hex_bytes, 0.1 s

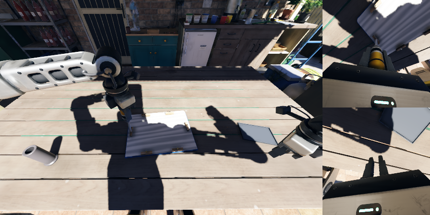R 403 384 143, 0 100 0, 87 0 48, 14. L -139 329 268, -4 100 0, 70 3 -71, 32. Base. Head 1 47. Camera 475, 0 73 68, 100 0 0

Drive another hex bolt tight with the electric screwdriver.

800800800800800800DEC800800800800800800D13800800800800800
